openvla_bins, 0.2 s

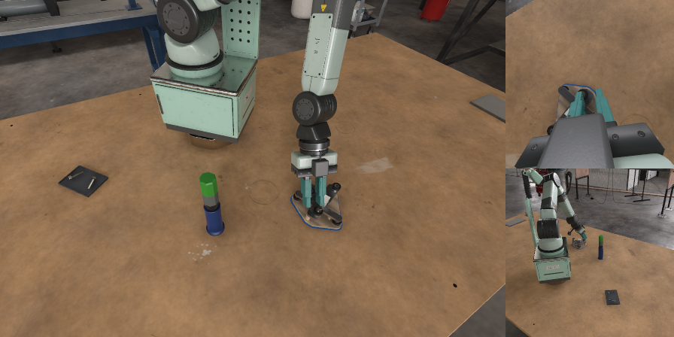R 148 77 630, 6 94 33, -98 12 -14, 23. Camera 605, 3 -67 -75

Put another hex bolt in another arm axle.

108 138 110 142 133 137 63
